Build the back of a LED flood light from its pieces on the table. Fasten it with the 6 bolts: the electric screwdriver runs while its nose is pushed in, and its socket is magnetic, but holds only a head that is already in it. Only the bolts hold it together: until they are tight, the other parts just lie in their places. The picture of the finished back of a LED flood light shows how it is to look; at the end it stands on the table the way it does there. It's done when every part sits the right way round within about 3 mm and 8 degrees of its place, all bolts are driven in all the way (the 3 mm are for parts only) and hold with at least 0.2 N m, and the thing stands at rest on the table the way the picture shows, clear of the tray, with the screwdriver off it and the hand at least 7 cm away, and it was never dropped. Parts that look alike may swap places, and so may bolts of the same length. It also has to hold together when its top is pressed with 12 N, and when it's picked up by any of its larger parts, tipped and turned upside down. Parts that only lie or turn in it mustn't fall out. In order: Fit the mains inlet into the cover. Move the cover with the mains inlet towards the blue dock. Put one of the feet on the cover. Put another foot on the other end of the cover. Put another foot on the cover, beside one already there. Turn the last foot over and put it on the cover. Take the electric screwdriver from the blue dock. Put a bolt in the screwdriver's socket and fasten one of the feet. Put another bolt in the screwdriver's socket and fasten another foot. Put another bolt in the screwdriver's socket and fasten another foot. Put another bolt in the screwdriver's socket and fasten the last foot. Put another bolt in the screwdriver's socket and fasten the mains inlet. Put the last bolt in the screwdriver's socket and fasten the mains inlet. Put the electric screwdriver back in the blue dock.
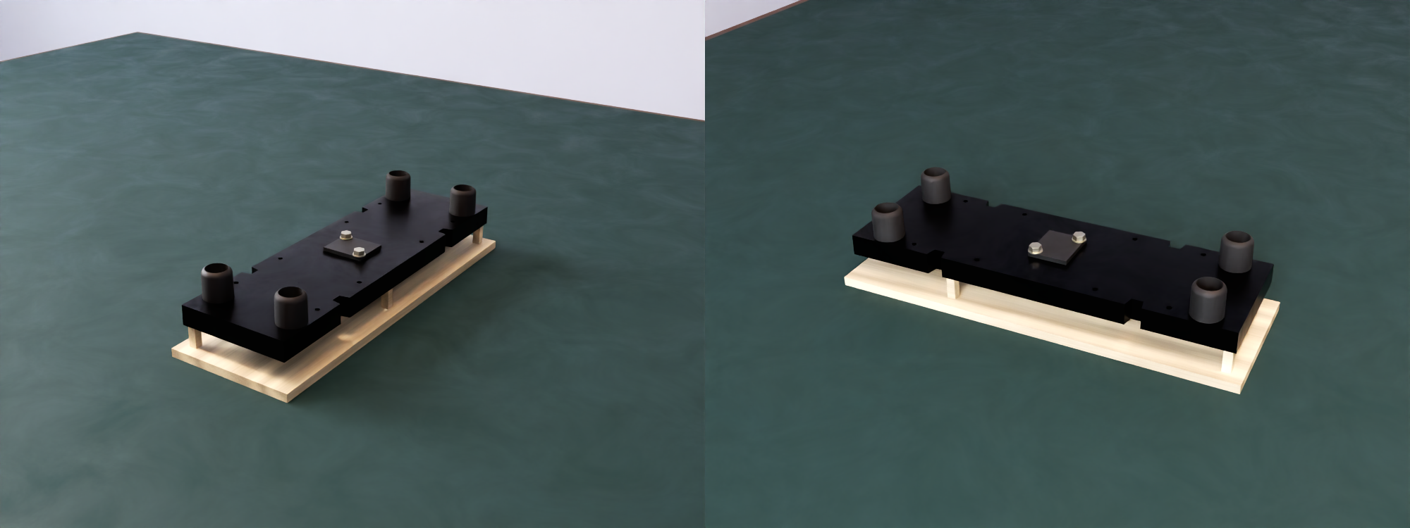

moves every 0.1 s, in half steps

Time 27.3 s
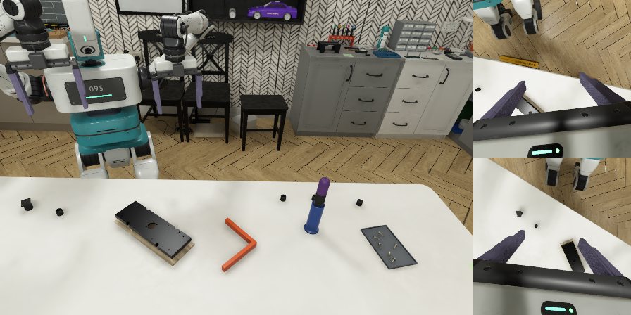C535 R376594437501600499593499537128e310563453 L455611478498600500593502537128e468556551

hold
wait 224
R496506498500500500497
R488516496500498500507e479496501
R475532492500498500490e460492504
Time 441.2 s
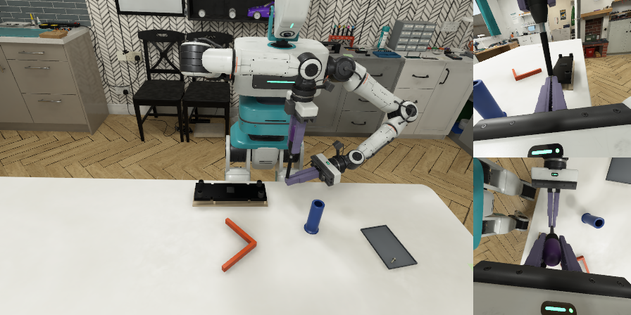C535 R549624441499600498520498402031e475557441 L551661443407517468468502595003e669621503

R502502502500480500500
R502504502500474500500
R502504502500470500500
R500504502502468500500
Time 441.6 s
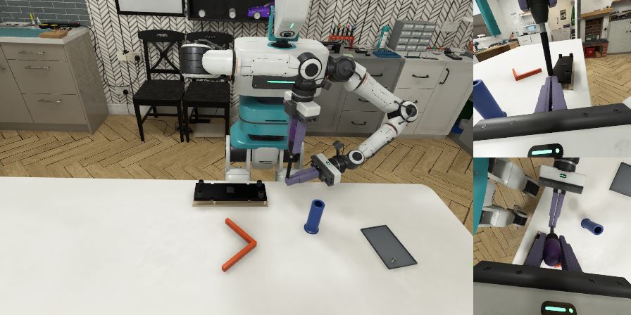C535 R549624441499600498536498407031e475559441 L551661443407517468468502595003e669621503

R500506502502466500500
R500506502500464498500
R500504502500466498500
R500502500502486500500
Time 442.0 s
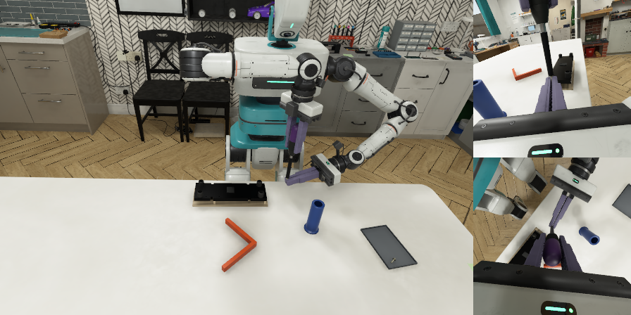C535 R550624441500600498557498418031e475560440 L551661443407517468468502595002e669621503

R500502500502508500500
R500504502500510500500
R500504502
hold
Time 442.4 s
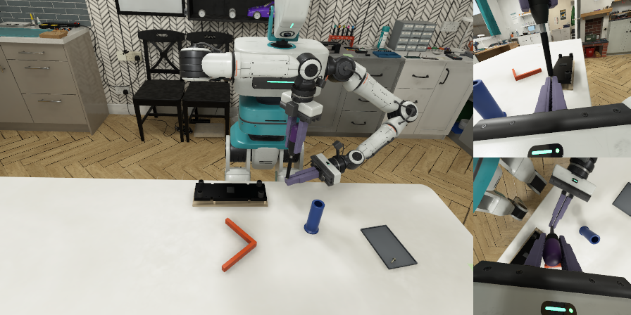C535 R550624441500600498553498416031e475560440 L551661443407517468468502595003e669621503

hold
hold
R500504500500504500500
R500502500500514500500
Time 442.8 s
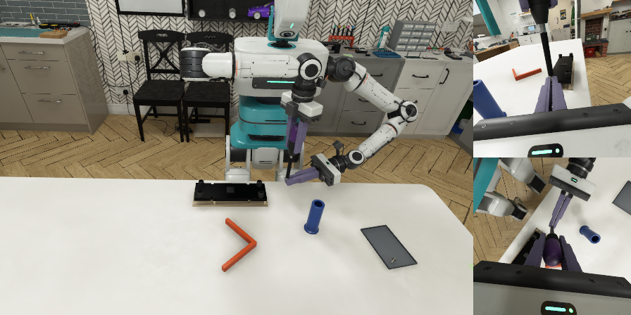C535 R550624441500600498552498415031e475560440 L551661443407517468468502595003e669621503

R500502500500520500500
R500504502500524500500
R500504502500528500500
R500504502500530500500e498490504
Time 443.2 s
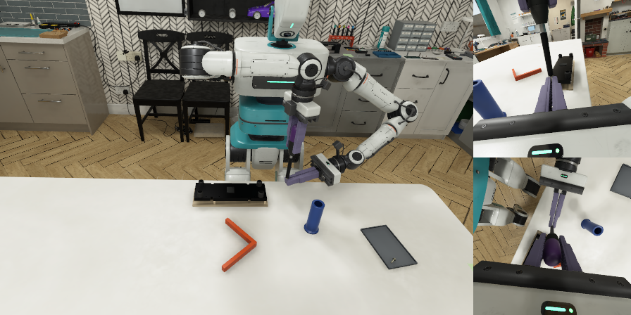C535 R549624441499600498535498406031e475559441 L551661443407517468468502595003e669621503

R500504500502532498500
R500502500502534498500
R500502502500522500500
R500504502500498500500
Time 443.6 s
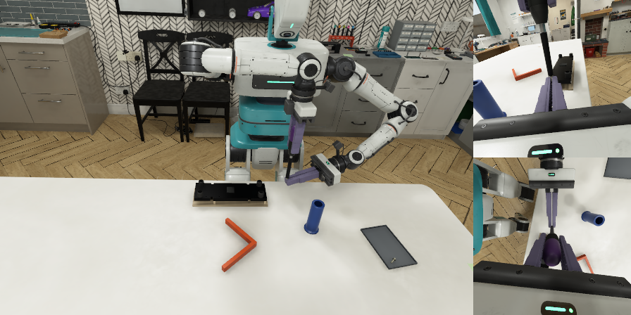C535 R549624441499600498514498401031e475557442 L551661443407517468468502595003e669621503

R500504502500486500500
hold
hold
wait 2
R500504502502496500500
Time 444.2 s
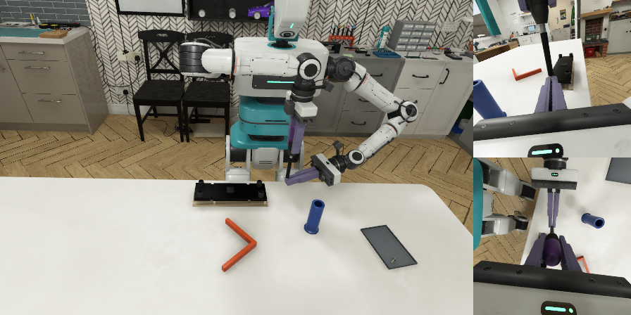C535 R549624441500600498519498402031e475558441 L551661443407517468468502595003e669621503

R500504502502488500500
R500504502500478500500
R502504502500472500500
R502504502502470500500
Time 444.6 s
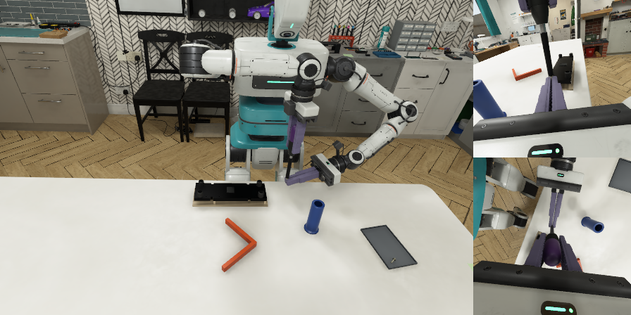C535 R549624441499600498531498405031e475558441 L551661443407517468468502595002e669621503

R502502502502468500500
R500502502502466498500
R500504502500464498500
R500504502500468500500
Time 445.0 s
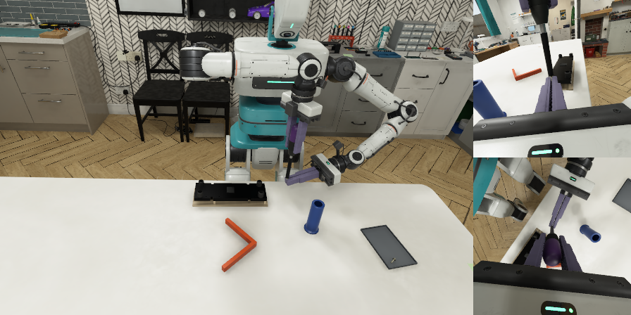C535 R549624441500600498553498415031e475560440 L551661443407517468468502595003e669621503

R502502502502488500500
R502502500502508500500
hold
R500502502500502498500
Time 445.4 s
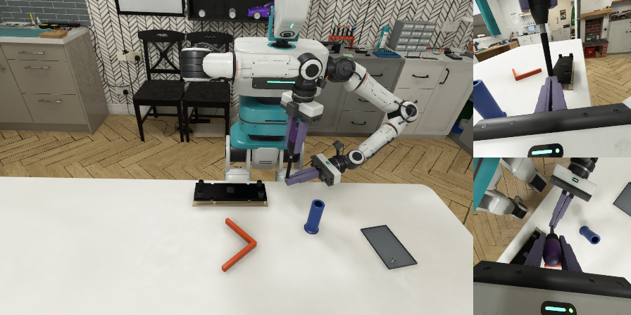C535 R550624441499600498554499416031e475560440 L551661443407517468468502595003e669621503

hold
hold
hold
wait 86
R502500502
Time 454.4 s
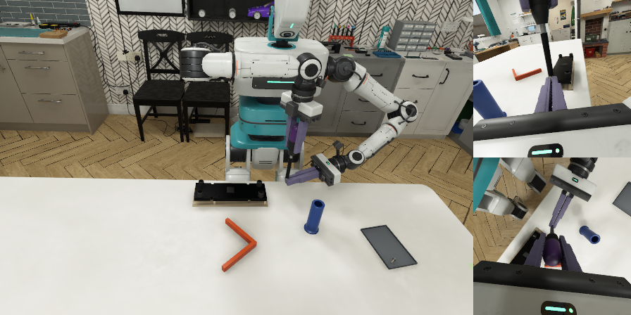C535 R549624441500600498554498416031e475560440 L551661443407517468468502595003e669621503

R502494502
hold
hold
R498502500
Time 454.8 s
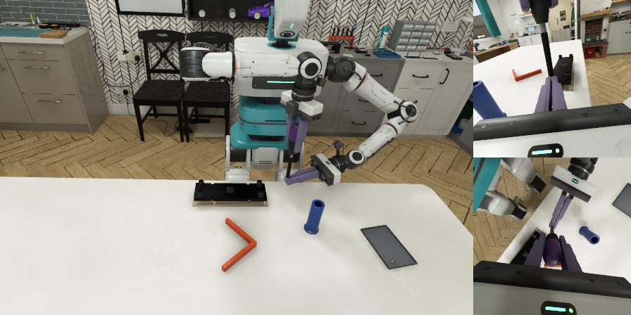C535 R550624441500600498554498416031e475560441 L551661443407516469468502595003e669621503

R500504500500502500500
R500504500500522500500
R500502498502546500500e502486504
R500502498502560500500
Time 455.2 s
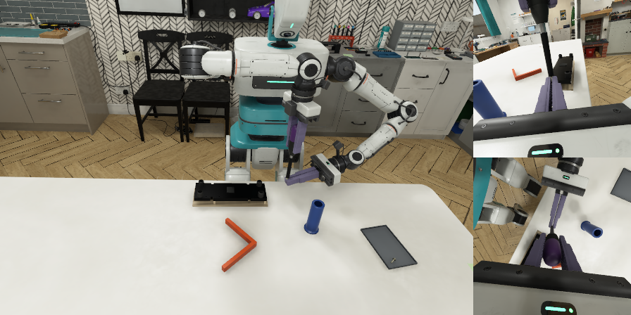C535 R549624441500600498539498408031e475559441 L551661443407517468468502595003e669621503

R500502500500566500500
R500502502500568500500
R500500500500570500500
R498500500500570500500
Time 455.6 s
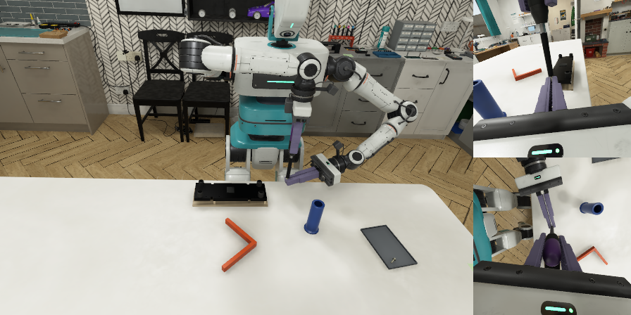C535 R549624442500600498488498401031e475556442 L551661443407517468468502595003e669621503

R500500500500572500500
R500500500500572500500
R498500500502570500500e504478510
R498500500502548500500
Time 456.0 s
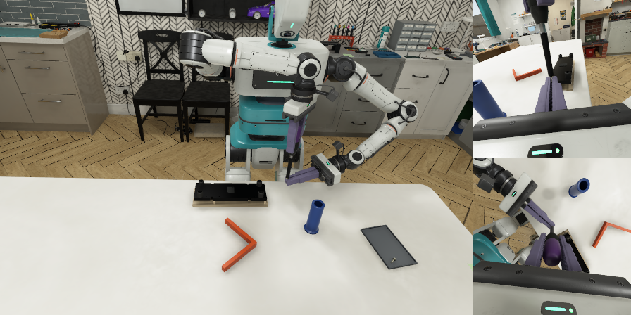C535 R549624442499600499435499424031e475551444 L551661443407517468468502595003e669621503

R498500500500520500500
hold
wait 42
R500498500
R500496500
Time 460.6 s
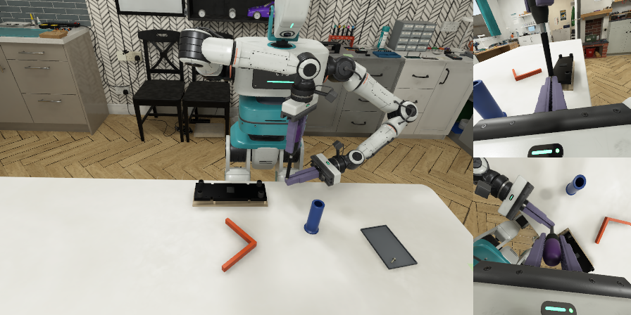C535 R549624442499600499432499426031e475551444 L551661443407517468468502595003e669621503

hold
hold
R500502500
R500506500500494500500
R500506500500472500500
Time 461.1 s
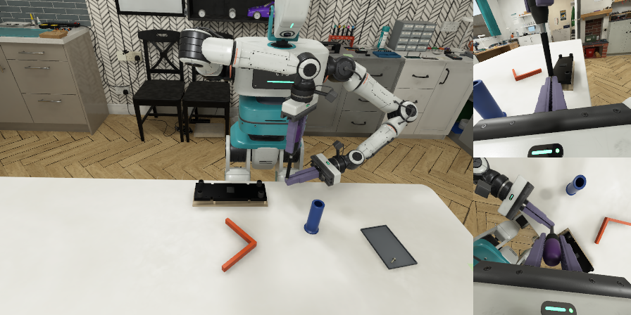C535 R549624442499600499433499426031e475551444 L551661443407517468468502595003e669621503

R500504502500448500500
R502502502500436500500
R502502502500432500500
R502502502502430500500
